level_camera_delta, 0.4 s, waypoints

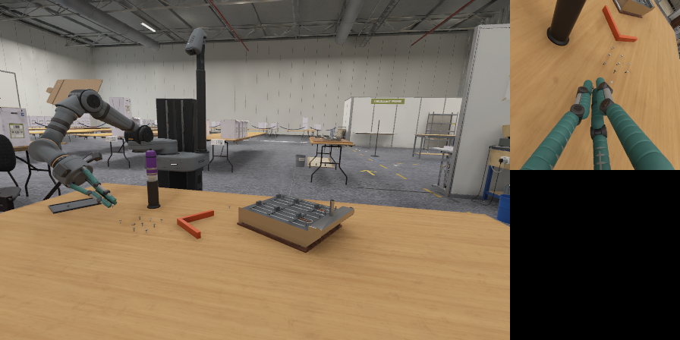R -485 276 792, 81 57 -16, 53 -82 -21, 10. Base. Camera 1086, 0 19 98, 100 -2 0

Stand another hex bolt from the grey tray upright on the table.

R549504482485496472499
